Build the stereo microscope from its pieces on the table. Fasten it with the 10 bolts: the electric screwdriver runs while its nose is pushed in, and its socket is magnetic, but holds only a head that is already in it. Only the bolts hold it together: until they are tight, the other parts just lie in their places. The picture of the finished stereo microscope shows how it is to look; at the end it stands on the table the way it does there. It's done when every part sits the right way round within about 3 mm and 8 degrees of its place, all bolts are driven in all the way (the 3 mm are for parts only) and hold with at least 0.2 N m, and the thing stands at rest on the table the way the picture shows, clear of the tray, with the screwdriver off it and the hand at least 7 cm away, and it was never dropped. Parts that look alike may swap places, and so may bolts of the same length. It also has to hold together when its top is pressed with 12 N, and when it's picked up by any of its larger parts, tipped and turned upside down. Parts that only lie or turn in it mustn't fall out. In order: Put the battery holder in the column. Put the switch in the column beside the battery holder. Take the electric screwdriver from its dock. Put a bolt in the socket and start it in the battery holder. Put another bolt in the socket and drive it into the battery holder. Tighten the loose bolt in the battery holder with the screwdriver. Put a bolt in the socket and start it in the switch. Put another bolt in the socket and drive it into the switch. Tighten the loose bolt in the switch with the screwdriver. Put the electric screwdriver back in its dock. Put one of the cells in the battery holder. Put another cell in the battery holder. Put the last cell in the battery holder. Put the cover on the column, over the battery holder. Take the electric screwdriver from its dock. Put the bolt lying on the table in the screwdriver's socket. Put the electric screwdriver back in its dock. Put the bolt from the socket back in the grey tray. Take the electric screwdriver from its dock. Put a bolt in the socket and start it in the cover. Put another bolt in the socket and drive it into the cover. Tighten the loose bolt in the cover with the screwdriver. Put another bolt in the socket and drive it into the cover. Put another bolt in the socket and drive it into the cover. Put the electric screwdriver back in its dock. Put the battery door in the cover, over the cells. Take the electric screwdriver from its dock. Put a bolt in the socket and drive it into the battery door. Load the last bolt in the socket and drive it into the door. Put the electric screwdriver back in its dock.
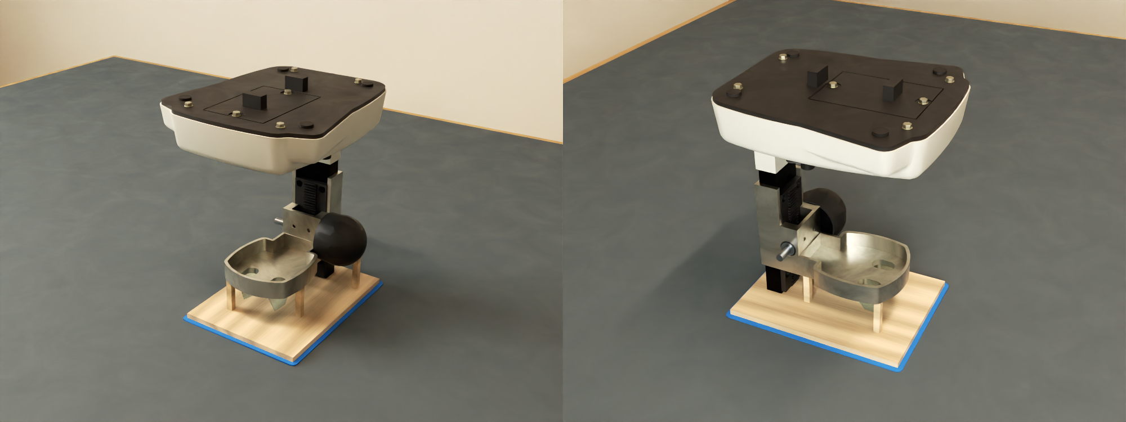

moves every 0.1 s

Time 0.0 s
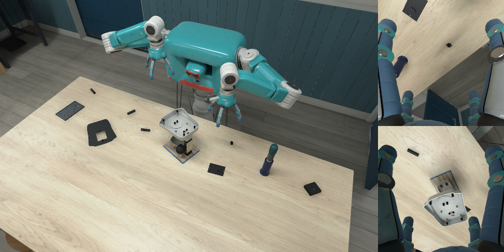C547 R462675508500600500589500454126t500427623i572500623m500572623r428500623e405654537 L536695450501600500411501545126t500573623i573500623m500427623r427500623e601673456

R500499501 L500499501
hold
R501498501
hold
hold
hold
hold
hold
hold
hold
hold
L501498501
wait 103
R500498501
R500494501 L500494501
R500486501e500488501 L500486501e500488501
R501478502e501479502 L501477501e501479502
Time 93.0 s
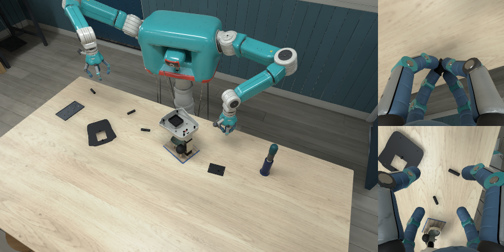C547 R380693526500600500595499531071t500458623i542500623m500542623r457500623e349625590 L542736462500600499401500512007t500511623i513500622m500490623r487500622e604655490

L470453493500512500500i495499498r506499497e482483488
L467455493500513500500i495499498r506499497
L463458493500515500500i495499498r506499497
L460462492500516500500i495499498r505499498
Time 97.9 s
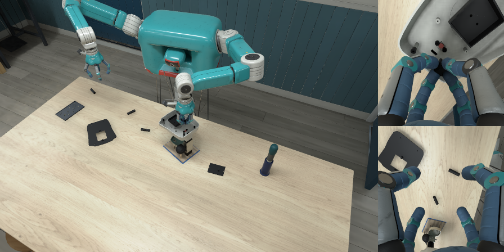C547 R380693526500600500595499531071t500458623i542500623m500542623r457500623e349625589 L492707452500600500431500573007t500510623i513500622m500490623r487500622e563648470

Li495499498r505498498
Lt500487492i495498498r505498498
Li495498498r505498498
Li495498498r505498498
Li495498498r505498498
Li495498498r505498498
Li495498498r505498498
Li495498498r505498498
Li495498498r505498498
Li495498498r505498498
Li495498498r505498498
Li495498498r505498498
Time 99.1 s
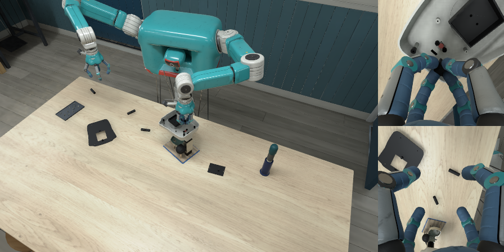C547 R380693526500600500595499531071t500458623i542500623m500542623r457500623e349625589 L492707452500600500431500573007t500510623i513500622m500490623r487500622e563648470

Li495498498r505498498
Li495498498r505498498
Li495498498r505498498
Li495498498r505498498
Li495498498r505498498
Li495498498r505498498
Li495498498r505498498
Li495498498r505498498
Li495498498r505498498
Li495498498r505498498
Li495498498r505498498
Li495498498r505498498
Li495498498r505498498
Li495498498r505498498
Li495498498r505498498
Li495498498r505498498
Li495498498r505498498
Li495498498r505498498
Li495498498r505498498
L500502501498500502500i495498498r505498498
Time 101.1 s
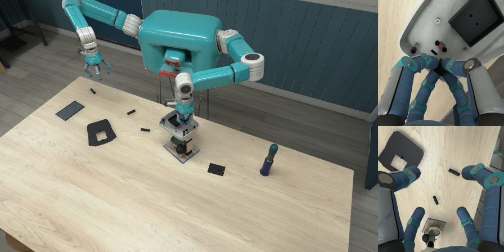C547 R380693526500600500595499531071t500458623i542500623m500542623r457500623e349625589 L492707452500600500431500573007t500510623i513500622m500490623r487500622e563648470

L500507502495501505500i495498498r505498498
L501514503492502508500i495498498r505498498
L501518503490502511500i495498498r505498498
L501518503492501510500i495498498r505498498
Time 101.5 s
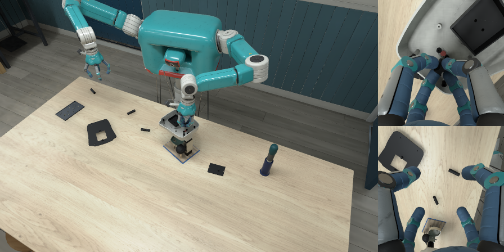C547 R380693526500600500595499531071t500458623i542500623m500542623r457500623e349625589 L492712452491599491433501574007t500510623i513500622m500490623r487500622e569651471

L501515503495501506500i495498498r505498498
L500512502i495498498r505498498
L500508501i495498498r505498498
L500503500i495498498r505498498
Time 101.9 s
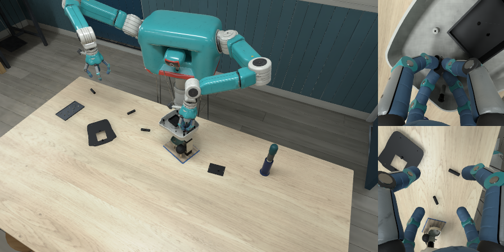C547 R380693526500600500595499531071t500458623i542500623m500542623r457500623e349625589 L492719453484597485434500575007t500510623i513500622m500490623r487500622e572654472

Li495498498r505498498
Li495498498r505498498
Li495498498r505498498
Li495498498r505498498
Li495498498r505498498
L500499501i495498498r505498498
L500500501i495498498r505498498
L501500501i495498498r505498498
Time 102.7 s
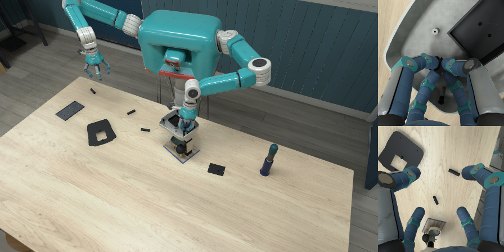C547 R380693526500600500595499531071t500458623i542500623m500542623r457500623e349625589 L492720453484597485433500575007t500510623i513500622m500490623r487500622e572655471

Li495498498r505498498
L502499502i495498498r505498498
Li495498498r505498498
L502499502i494498498r505498498
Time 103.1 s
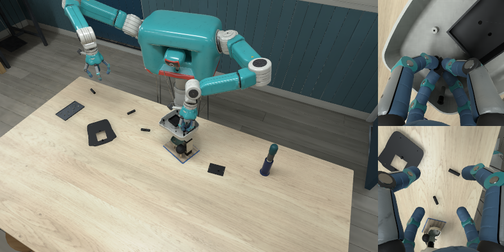C547 R380693526500600500595499531071t500458623i542500623m500542623r457500623e349625589 L492720453483597485433500575007t500510623i514500622m500490623r487500622e572655472

L503499502i494498498r505498498
L502499503i494498497r505498498
Li494498497r505498498
L502499503501500499500i494498497r505498498
